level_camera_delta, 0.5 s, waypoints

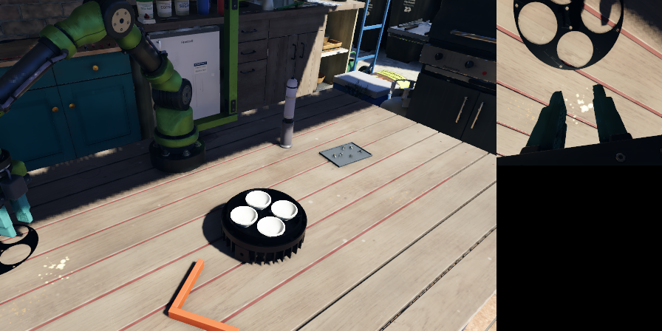R -441 490 512, 0 100 0, 23 0 97, 33. Camera 590, 2 55 83, 100 -4 0

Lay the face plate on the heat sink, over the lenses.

R420527506499507500493
